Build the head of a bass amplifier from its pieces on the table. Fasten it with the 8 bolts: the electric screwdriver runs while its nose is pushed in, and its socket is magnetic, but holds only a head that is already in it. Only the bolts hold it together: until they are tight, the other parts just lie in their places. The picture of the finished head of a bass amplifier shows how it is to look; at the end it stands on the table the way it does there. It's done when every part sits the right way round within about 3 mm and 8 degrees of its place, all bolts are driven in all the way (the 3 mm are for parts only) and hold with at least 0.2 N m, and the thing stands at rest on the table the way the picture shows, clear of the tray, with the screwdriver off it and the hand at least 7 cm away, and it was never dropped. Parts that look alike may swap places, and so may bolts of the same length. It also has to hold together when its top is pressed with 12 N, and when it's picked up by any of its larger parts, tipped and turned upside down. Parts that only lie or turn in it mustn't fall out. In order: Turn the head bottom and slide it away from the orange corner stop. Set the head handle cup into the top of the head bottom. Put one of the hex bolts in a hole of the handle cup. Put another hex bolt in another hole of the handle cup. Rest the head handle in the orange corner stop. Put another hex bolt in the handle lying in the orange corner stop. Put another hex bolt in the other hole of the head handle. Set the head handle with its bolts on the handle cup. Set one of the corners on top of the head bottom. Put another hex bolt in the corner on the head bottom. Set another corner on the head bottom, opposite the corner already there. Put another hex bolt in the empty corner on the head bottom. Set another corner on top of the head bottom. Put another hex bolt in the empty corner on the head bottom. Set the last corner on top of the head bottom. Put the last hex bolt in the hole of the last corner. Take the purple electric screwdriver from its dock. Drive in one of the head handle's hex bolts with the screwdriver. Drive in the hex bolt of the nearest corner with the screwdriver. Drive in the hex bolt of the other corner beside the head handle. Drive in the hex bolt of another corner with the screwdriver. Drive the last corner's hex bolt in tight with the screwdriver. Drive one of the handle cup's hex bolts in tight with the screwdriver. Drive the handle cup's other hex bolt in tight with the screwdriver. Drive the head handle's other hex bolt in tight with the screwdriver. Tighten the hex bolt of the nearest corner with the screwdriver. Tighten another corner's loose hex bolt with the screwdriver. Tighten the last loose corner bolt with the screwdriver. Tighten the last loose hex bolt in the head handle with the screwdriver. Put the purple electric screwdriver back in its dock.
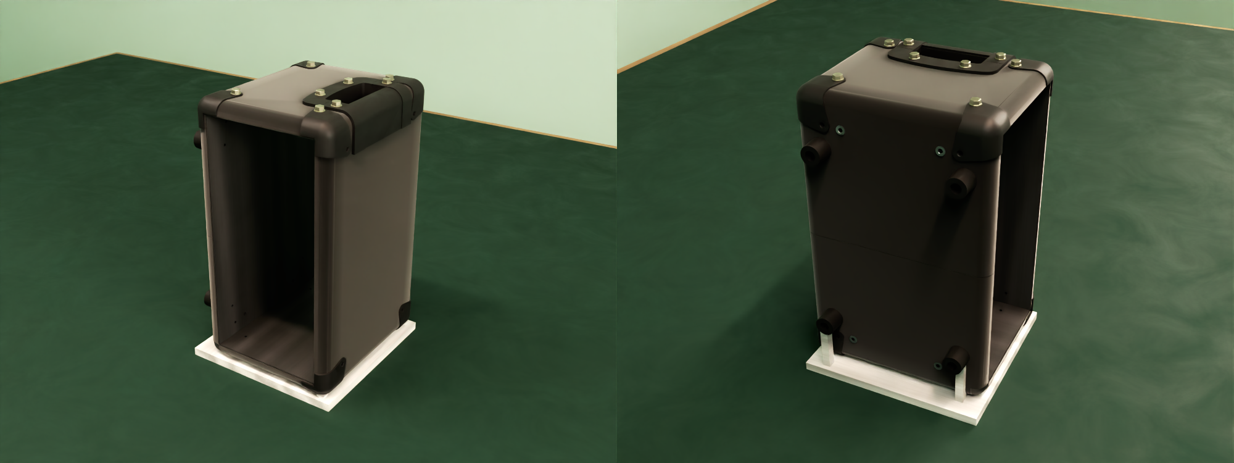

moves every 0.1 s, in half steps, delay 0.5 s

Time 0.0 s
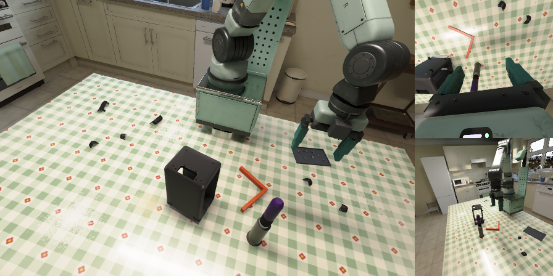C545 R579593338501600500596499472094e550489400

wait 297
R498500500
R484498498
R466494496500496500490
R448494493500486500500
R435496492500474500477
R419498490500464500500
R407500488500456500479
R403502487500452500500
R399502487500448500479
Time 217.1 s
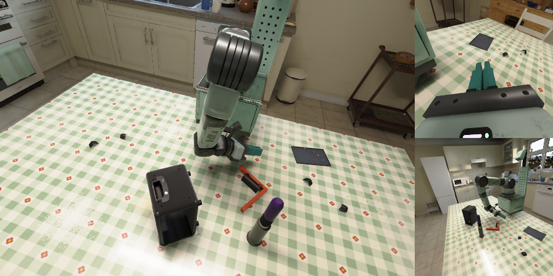C545 R564644382594531517528466410006e519547353

R495510495
R500502498500500502500
R500500500
hold
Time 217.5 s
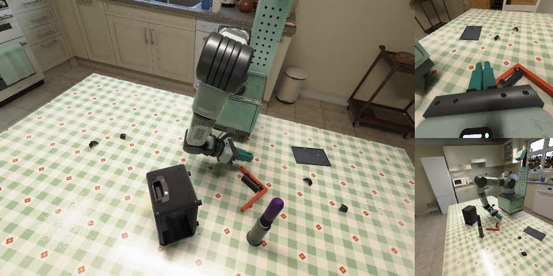C545 R556648376593537505511486402006e515548354

hold
hold
hold
hold
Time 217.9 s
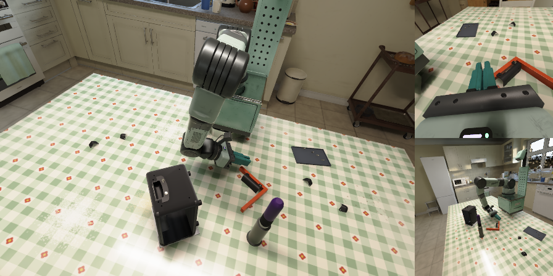C545 R555651375593537504509488401006e514550353

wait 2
R501502492
R504508472500498500500
R506512452
R506510454
R503506476500500502500
R501502492
hold
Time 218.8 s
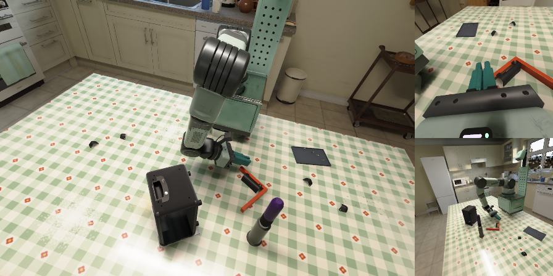C545 R555651374593538504509488401006e514550353

hold
hold
hold
hold
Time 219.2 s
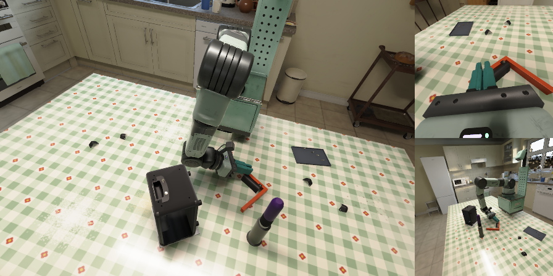C545 R556653366592538505510489401006e516550353

R500502500
R500506500
R500508500498500500500
R500506500
hold
R500504500500500502500
hold
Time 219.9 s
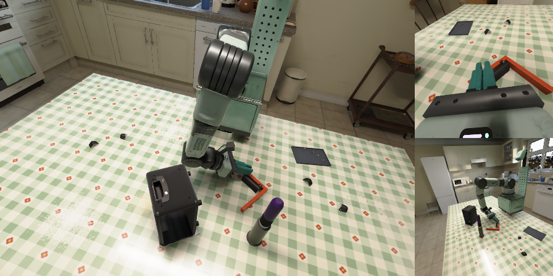C545 R556653366592538505510489401006e516550353

hold
hold
R500500500
R500496500502500500500
R500494500
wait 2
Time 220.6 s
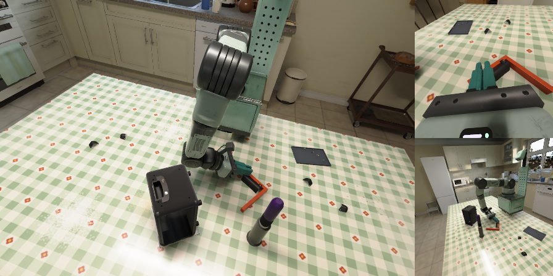C545 R556654366592538504510487401006e516551353

hold
hold
hold
hold
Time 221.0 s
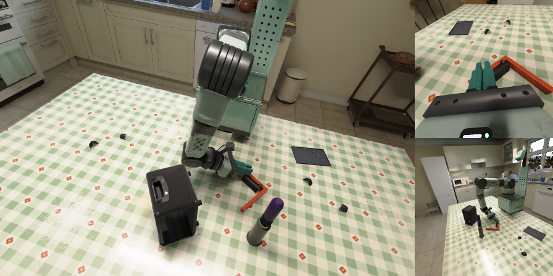C545 R556653366592538505510488401006e516551353

hold
R500502500500500502500
R500506500498500504500
R500506500495500505500
R500504500496500503500
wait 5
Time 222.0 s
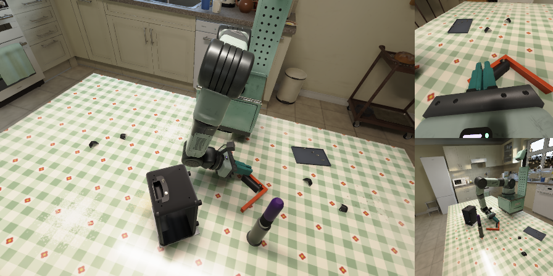C545 R556654366591540504510487401006e516550353

hold
hold
R500504500498500502500
R500506500498500504500e496496501
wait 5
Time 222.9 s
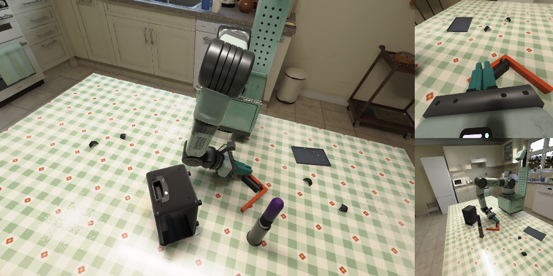C545 R556654366591541503510485402006e516550353

R500500500500500500514
R500500500500500500505
hold
hold
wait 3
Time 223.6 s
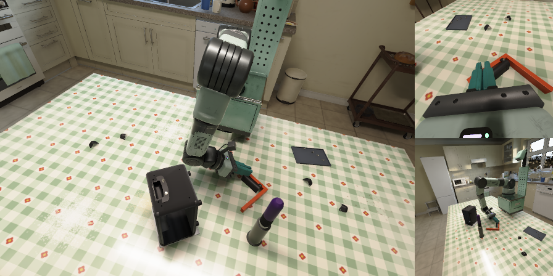C545 R556655366590543503511485402006e516550353

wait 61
R500498500
R496486501
R492474503
R492464503498500504500
R494460503495498509506
R494464499489498521500
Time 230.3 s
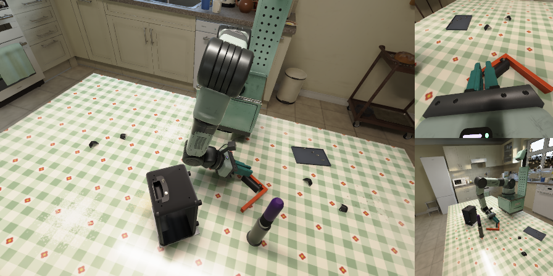C545 R556655366590543503511485402011e516550353

R495470495486496530523
R497470494481492540500
R501470492478490548520
R506476487477488553500
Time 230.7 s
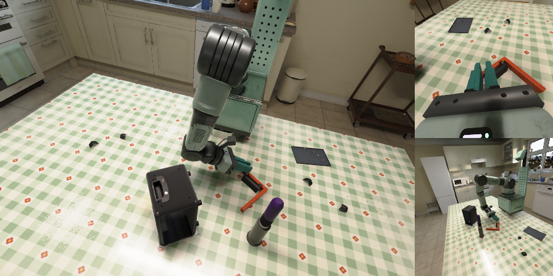C545 R554649367589545503511484402011e515544354

R512484481479486556521e602416566
R515496480481484556500
R517510480483484556522
R514522484487484557500
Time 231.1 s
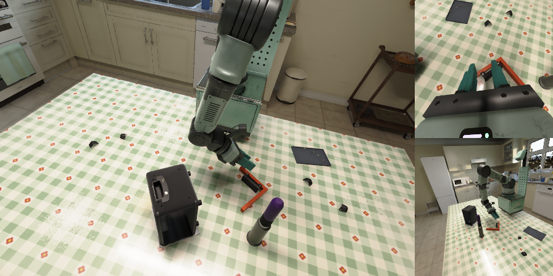C545 R553642366576565499520476405041e524526360

R509526489489482557505
R507526493489482555500
R507526495492484549500
R504528497495486540500
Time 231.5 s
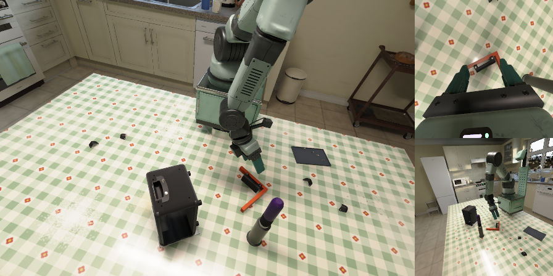C545 R555640362544590494541474412076e544508374

R504528497498490532500
R502528496499494522500
R502526496498496512500
R502516498
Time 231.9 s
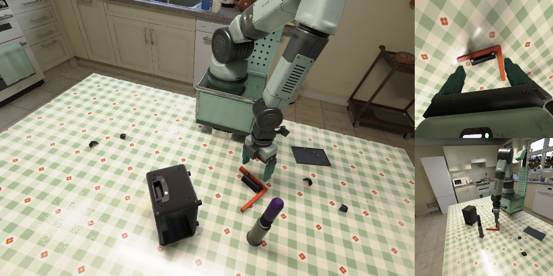C545 R558645359506599489560487421088e565507382

hold
R500500500
hold
hold
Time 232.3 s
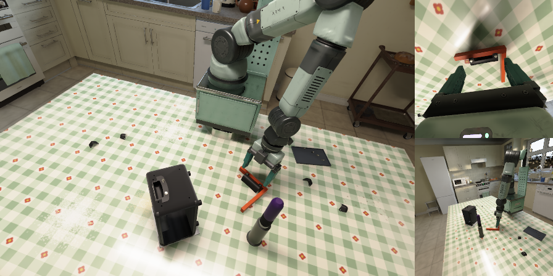C545 R558651359486598487566499425088e577514385

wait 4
R498504500
R496516498
R494526497
R494522497
hold
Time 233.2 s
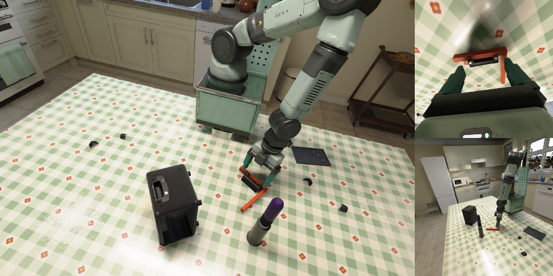C545 R559652359486598487566500425088e582516386

R498502498
hold
R500500500
hold
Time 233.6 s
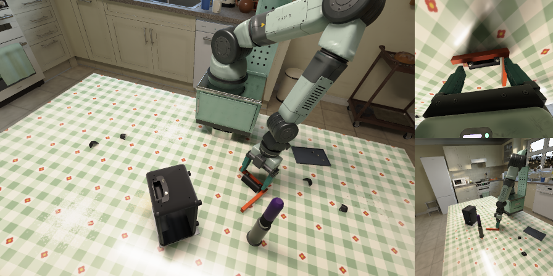C545 R558656358486598487567500425088e585521385

R500500500502500500497
R500504500
R498508498
R500508500500500500497
R500504500
R500504500
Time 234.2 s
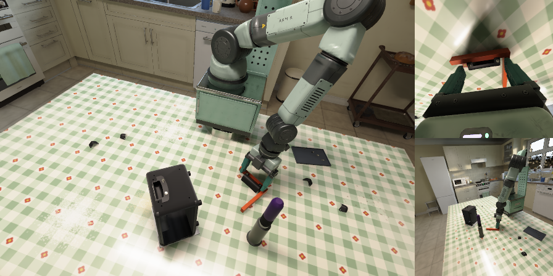C545 R557656358486598487566500425088e587522385

R498506500500500500497
R500500500
R500500500500500500497
R500500500
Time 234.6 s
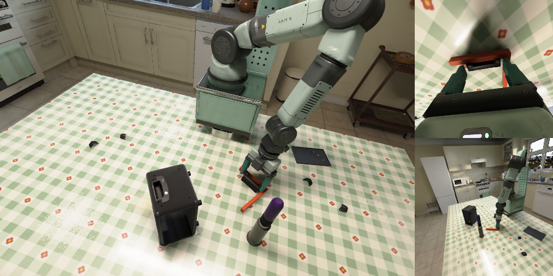C545 R557658358486598488566500425082e586523384

R500500502500500500497
hold
R500500500500500500497
hold
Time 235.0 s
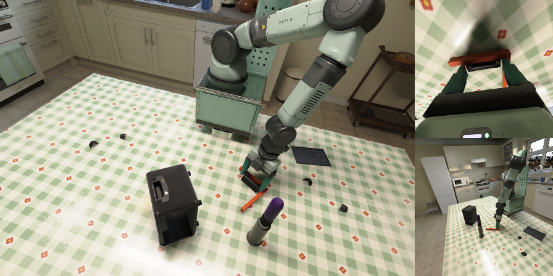C545 R557658358486598487567500425079e587524384

hold
hold
hold
hold
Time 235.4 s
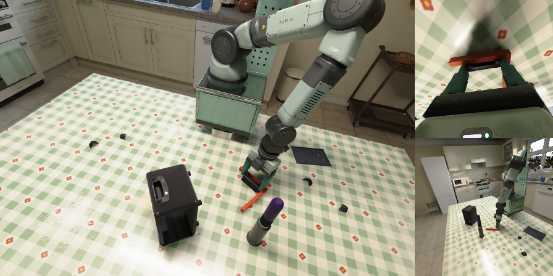C545 R557658358486598487566500425073e587524385

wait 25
R500490500
R498474500
R496460499
R494450497502500500500
R487446494502502500500e366428473
R480440485500504500500e361436480
R472438482502506498500e364446493
R459434477504508497500
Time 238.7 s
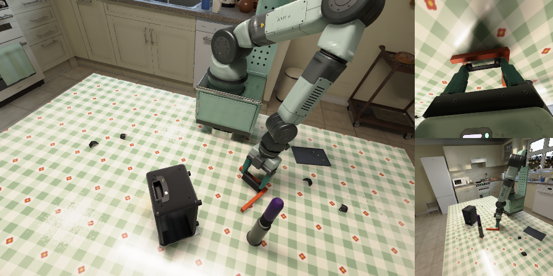C545 R557654358486598487567500425073e585521385

R447432471506508497500
R438430468504508497500
R436432466504510497500
R434434463504510497500
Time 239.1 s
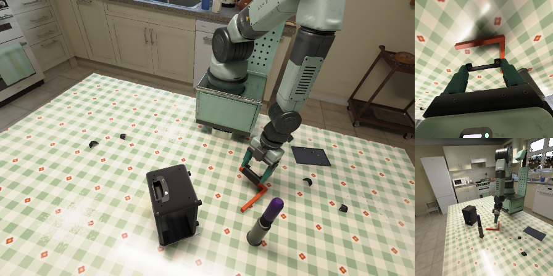C545 R554642356486598488565500424073e560506381

R434438463504508497500
R432440463504508497500
R430442463502510496500
R426444462502510496500
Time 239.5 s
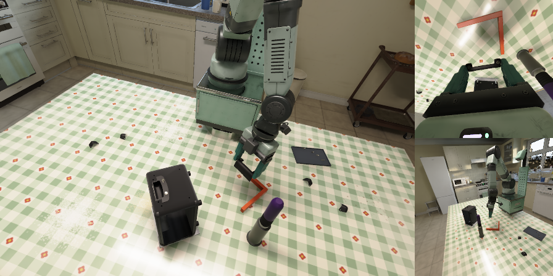C545 R542627350488599492560501420073e533497384

R422446462503510494500
R421452460503508494500
R423460460502508496500e441516506
R424464460502510496500e431524503
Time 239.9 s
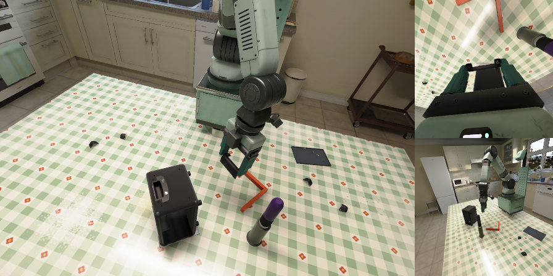C545 R528613342490599496555502416073e516493392

R419464459502510496500
R419470457501508496500
R413480455501508496500e441538488
R417500457501510494500
